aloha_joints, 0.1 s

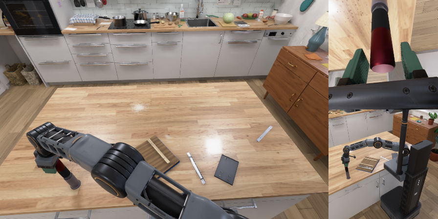R joints -59 64 43 8 59 147, 386 590 219, 1 27 -96, -100 2 -1, 56. Torso joints 555. Base. Camera 23 161 829, 73 -5 -68, -7 -100 0
[-1.031, 1.115, 0.755, 0.145, 1.034, 2.558, 0.59, 0.555, 0.000, 0.000, 0.000]

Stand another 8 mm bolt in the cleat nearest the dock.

[-1.025, 1.059, 0.754, 0.155, 1.098, 2.541, 0.17, 0.555, 0.000, 0.000, 0.000]
